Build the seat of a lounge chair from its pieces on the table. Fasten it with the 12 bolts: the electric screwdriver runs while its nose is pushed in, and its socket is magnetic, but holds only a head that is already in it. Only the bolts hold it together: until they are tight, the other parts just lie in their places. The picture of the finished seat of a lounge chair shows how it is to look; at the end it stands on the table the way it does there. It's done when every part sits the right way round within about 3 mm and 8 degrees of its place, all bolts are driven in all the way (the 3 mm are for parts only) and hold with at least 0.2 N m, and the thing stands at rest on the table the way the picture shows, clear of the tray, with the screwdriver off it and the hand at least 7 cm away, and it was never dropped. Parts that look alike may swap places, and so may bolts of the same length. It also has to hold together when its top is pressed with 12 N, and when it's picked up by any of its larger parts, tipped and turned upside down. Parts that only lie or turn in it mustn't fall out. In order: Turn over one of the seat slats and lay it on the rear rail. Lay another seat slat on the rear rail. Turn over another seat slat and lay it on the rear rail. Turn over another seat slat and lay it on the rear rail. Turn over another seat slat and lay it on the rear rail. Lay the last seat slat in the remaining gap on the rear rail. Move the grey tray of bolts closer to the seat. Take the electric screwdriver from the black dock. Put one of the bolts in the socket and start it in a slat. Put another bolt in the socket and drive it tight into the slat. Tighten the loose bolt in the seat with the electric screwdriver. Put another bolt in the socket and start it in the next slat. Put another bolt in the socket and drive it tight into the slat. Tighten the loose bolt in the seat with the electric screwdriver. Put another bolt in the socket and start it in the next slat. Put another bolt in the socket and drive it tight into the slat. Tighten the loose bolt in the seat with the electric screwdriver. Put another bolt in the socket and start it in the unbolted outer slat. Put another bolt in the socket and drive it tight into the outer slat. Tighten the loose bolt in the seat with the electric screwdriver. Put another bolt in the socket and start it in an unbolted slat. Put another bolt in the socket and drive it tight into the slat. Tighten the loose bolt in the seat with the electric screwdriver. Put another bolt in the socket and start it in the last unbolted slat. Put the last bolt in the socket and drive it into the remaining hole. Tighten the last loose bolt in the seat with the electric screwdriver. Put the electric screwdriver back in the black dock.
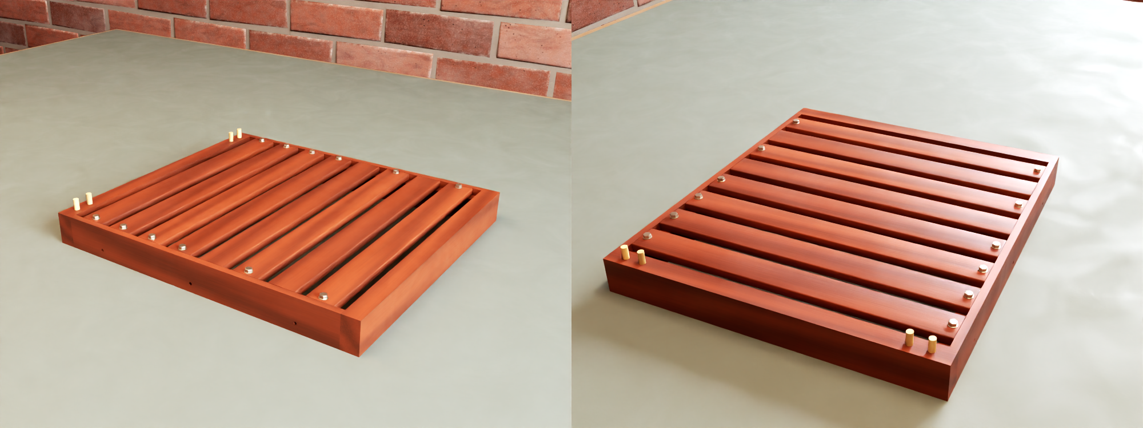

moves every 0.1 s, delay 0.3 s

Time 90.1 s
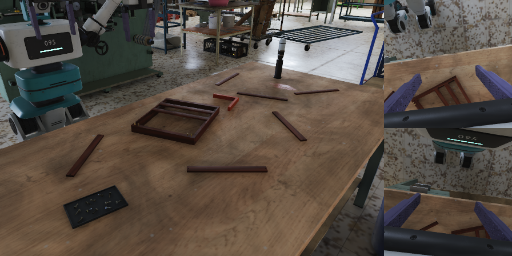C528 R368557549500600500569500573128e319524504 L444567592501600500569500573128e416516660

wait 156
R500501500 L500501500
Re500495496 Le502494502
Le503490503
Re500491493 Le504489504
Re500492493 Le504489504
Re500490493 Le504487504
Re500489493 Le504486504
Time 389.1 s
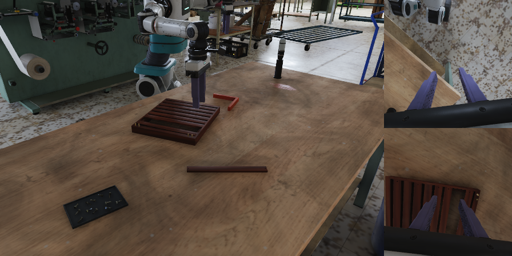C528 R510611503503600499463500407051e459545561 L559589750500600501485499599052e533547816

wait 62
R500500500500501500500
R500500500500504499500
R500500499500508499500
R499500498500516499500
R500500498501524499500
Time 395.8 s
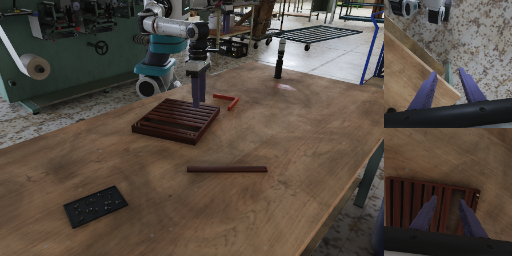C528 R510611503503600499463500407051e459545561 L559589751500600501485499599052e533547816

R500499498501533498500
R501499497501540497500
R500500496502543496500
R500500497502545496500
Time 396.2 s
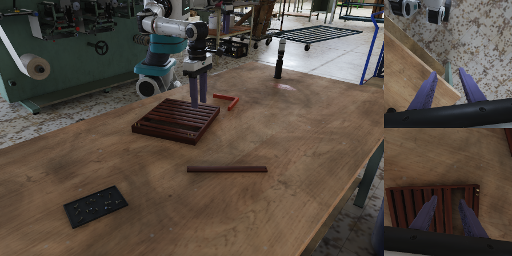C528 R510611502504600498447501415051e459545561 L559589751500600501485499599052e533547816

R500500497503545497500
R500500497503545496500
R500500496503545496500
R500500496504545496500
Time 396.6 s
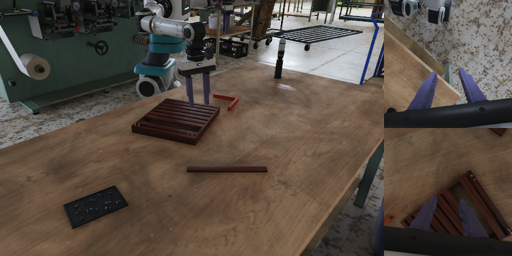C528 R510611501508600497405507469051e457544561 L559589750500600501485499599052e533547816

R500500497505544496500
R500500497504543496500
R500500497504543495500
R500500498505542495500
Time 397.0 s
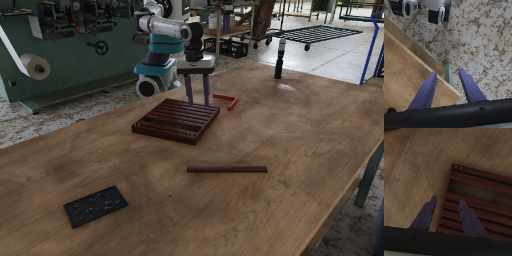C528 R510611500511599495408512536051e456544561 L559589751500600501485499599052e533547816

R500500497505541495500
R500500497506540495500
R500500497506539496500
R500500497506538496500
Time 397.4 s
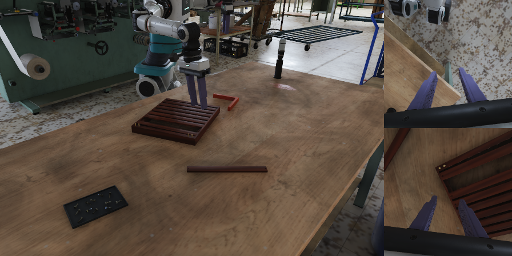C528 R511611499514599494450513585051e453543561 L559589751500600501485499599052e533547816

R500500497505533496500
R500500498504527496500
R500500499503519497500
R499500499502511499500
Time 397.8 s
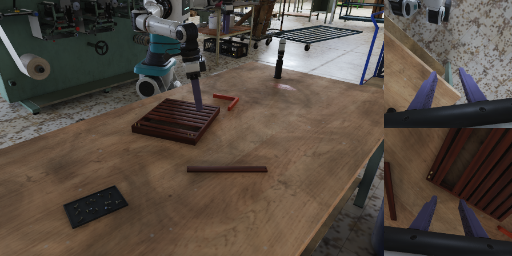C528 R511611497517598493507506600051e452543561 L559589751500600501485499599052e533547816

R500500499501505500500
R501500500501502500500
hold
hold
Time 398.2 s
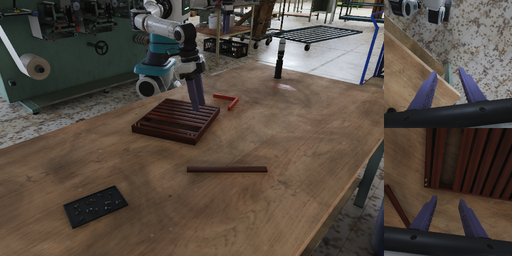C528 R511611496519598492537501593051e451542561 L559589751500600501485499599052e533547816

hold
R500500500
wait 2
R502500500 L499500501500499500500 B500500505
R508500502500499500500 L498500505 B500500513
R519500505500497500500 L496500509500497500500 B500500523
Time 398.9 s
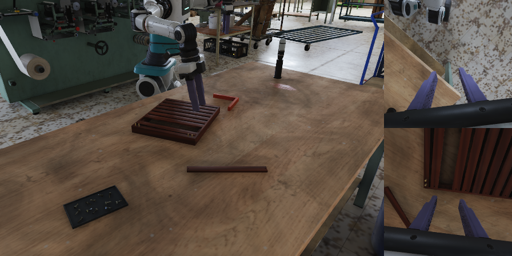C528 R511611496518598492539500592051e452543561 L559589751500600501485499599052e533547816

R526500508500496500500 L493501512500496500500 B500500532
R528500509499496500500e517503500 L492500513500496500500 B500500541
R527499510499496500500 L492500514500496500500 B500500549
R525499511500496500500 L491500513500496500500 B500500556
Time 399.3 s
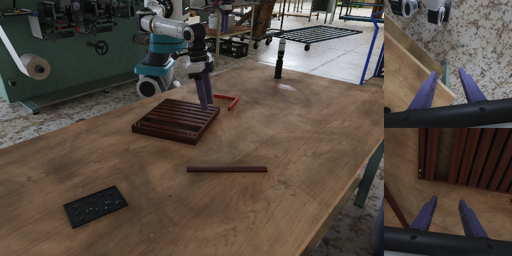C528 R519611498519598493535500594051e460544561 L557589754500600501481499598052e527546820

R523501512500497500500 L491500511500497500500 B500500563
R520500512500497500500 L492500509500497500500 B500500569
R518500512500497500500 L492500508500497500500 B500500573
R514500510499498500500 L493500506500498500500 B500500576
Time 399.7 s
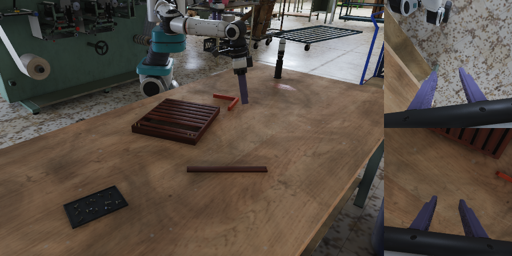C528 R562611516520598498513500599051e488546564 L543589775500600501460499591052e501544832

R511500509499498500500 L494500504500498500500 B500500579
R508500507 L495500503 B500500580
R505500505 L496500502500499500500 B500500580
R502500502 B500500580
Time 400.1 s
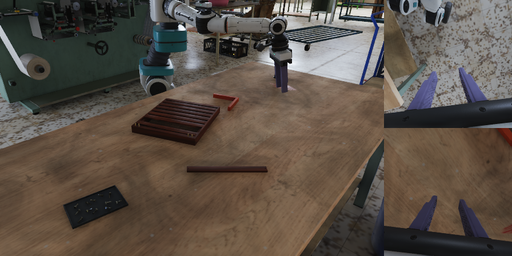C528 R606611550520598503487500599051e523548577 L520589794500600501437499578052e464543839

R500500499 L500500500 B500500578
R498500496 L502500500 B500500574
R496500492 L505500499500501500500 B500500569
R495500489500501499500 L507500499500502500500 B500500564
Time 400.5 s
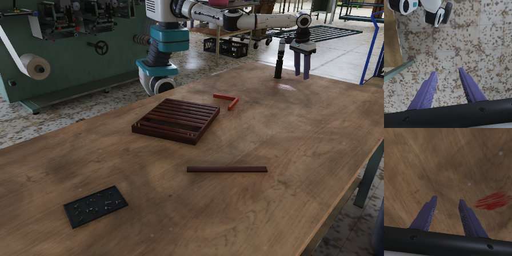C528 R640611593518598507462500592051e553548598 L494589806500600501419500559052e428542835

R494500486501502499500 L508500499500502500500 B500500558
R494500483501503500500 L509500498500503501500 B500500551
R494499480500503500500 L511499498500503501500 B500500543
R493500477500503500500 L513499499500503500500 B500500535
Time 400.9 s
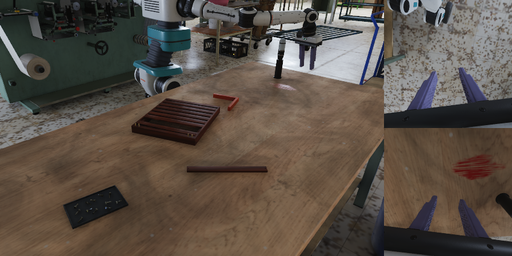C528 R658611631517598511444501583051e571548618 L472589811500600500409500542052e402543826

R493500474500504500500 L514500499500504500500 B500500526
R493500473500504500500 L515500499500504500500 B500500516
R492500471500504500500 L516500500500504500500 B500500507
R492500471501504500500 L516500499500504500500
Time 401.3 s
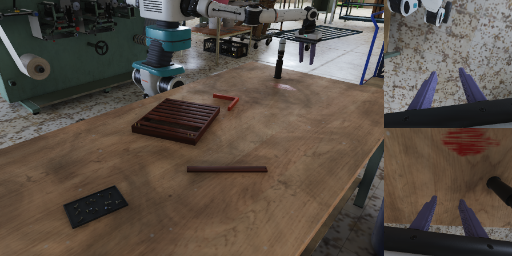C528 R663611650516598512436500577051e578546628 L462589812499600500406499533052e391544820

R493500477501503500500 L512500499500503500500
R496500487500502500500 L508500500
R498500494 L504500500500501500500
R499500497
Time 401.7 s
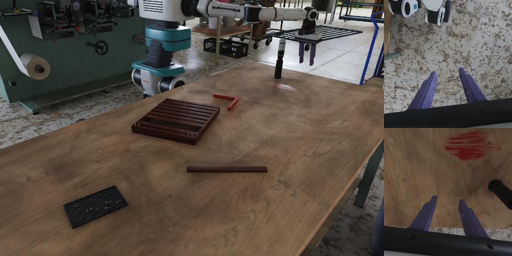C528 R662611643516598512439500579051e576543624 L465589812499600500407499536052e395546822

hold
L500500500
hold
hold
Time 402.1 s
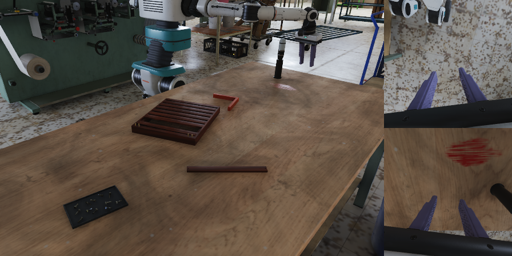C528 R661611639517598512440500580051e575542622 L467589812499600500407499538052e398547823

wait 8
B498500500
B493500500
B485500499
R499499498 L500499499 B476500499
R499499497 B468500498
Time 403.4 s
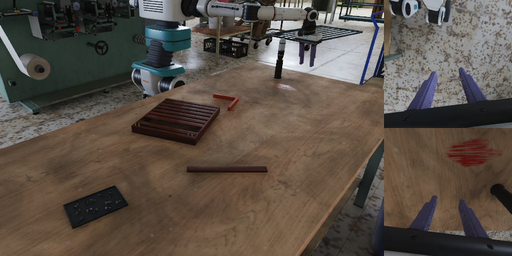C528 R660611639517598512440500580051e574542621 L467589811499600500407499538052e398547822

R499500497 B461500498
R499500498 L501500500 B455500498
B449500498
R499499499 B444500497
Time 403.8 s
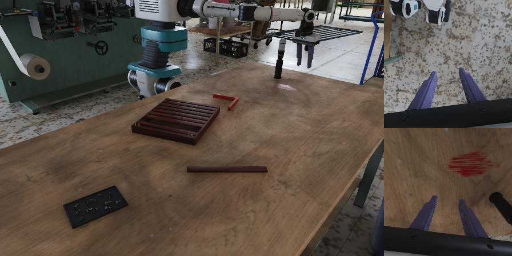C528 R654611631516598512441500580051e568542614 L461589804499600500408499538052e392547816

R499500498 B439500496
R500500498500501500500 L500500499500501500500 B435500496
R500500499 B433501497
B431501497
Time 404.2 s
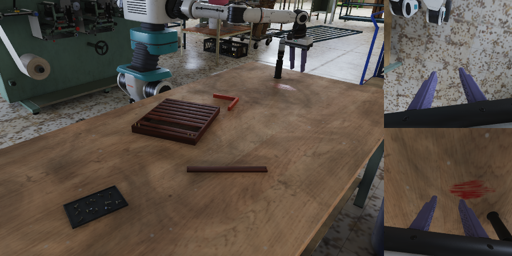C528 R638611613517598512441500581051e552541597 L447589788499600500408499539052e378547800

B430500497
B429500496
B430500496
B433500497
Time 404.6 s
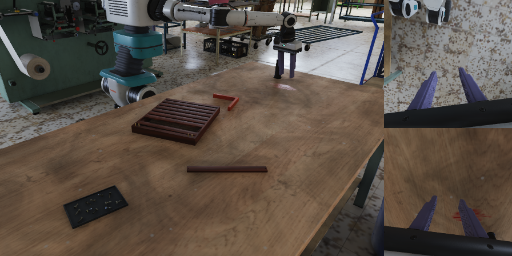C528 R617611590517598511443500582051e530541574 L428589767499600500409499541052e359547780

B436500497
B439500497
B443500497
R500500501 B449500497
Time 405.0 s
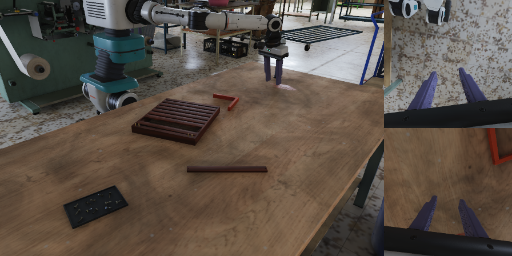C528 R595611565517598511444500583051e508541551 L408589744499600500409499542052e339547758

L500500501 B455501498
R501500502 B461500498
R501500502 L499500501500499500500 B468500498
L500500500 B476500499
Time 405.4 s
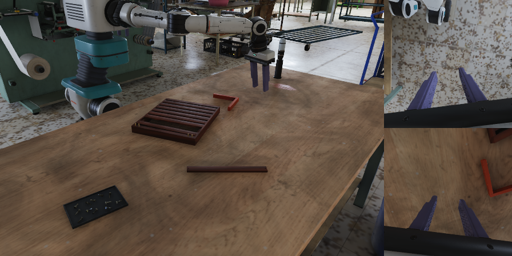C528 R576611545517598511444500583051e490541532 L391589726499600500409499542052e323547741

R501501502500499500500 B484500499
L500501501 B492500500
B498500496
R498501494500501500500 L504500500500501500500 B501500487
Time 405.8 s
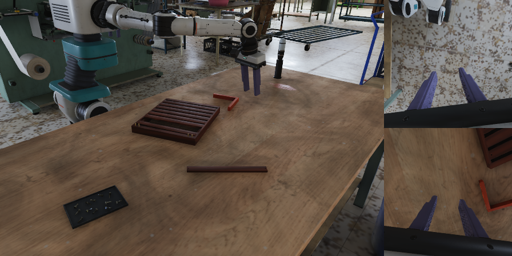C528 R566611535517598511445500583051e479542521 L381589716499600500409499542052e313547731

R493500481500503500500 L512500499500503500500 B501500473
R488500468500505500500 L518500497500505500500 B500500460
R484500464500505500500 L520500495500505500500 B499500449
R482500466500505500500 L519500494500505500500 B499500440
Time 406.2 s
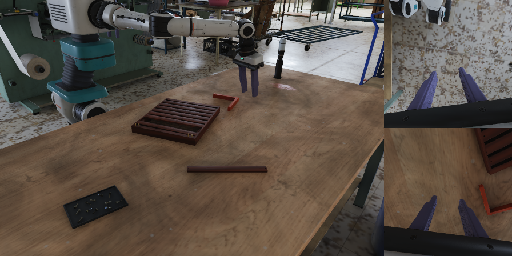C528 R563611530518598511446500584051e476541518 L382589715499600500410499544052e314547731

R482499471501505500500 L517500494500505500500 B500500432
R484500477501504500500 L514500494500504500500 B500500428
R487500484 L510500494500503500500 B500500426
R491500491500501501500e494500497 L506500496 B500500426
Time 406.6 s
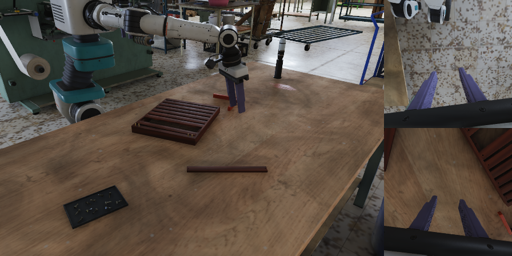C528 R542611488520598506466501594051e455535497 L406589709499600500422499563052e343548737

L502500499 B500500429
R504500503500500500500 L498500502 B500500435
R509501507499499500500 L495501505500499499500 B500500443
R517499512499497500500 L492500507500497499500 B500500453
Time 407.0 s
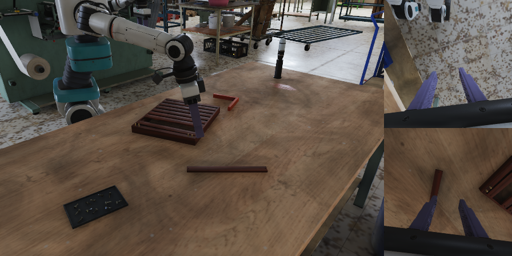C528 R504611445520598502492500600051e425533479 L433589694499600500442499581052e379548738

R523500516500496500500 L489500510500496500500 B500500464
R528500518500496500500e517513503 L488500513500495500500 B500500477
R532500520500495501500 L486500514500495500500 B500500490
R533500522500495501500 L485499515500495500500 B508500498
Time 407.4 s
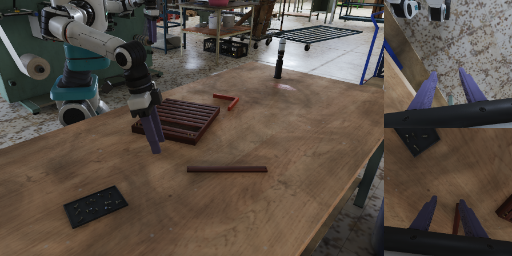C528 R479611426521598498508500600051e404534471 L446589683499600500455499589052e399547735

R527500519500496500500 L488499513500496500500 B523500501
R518501511499497500500 L494501508500497501500 B536500500
R510502505 L499502503 B538500500
R503500502 B530500500
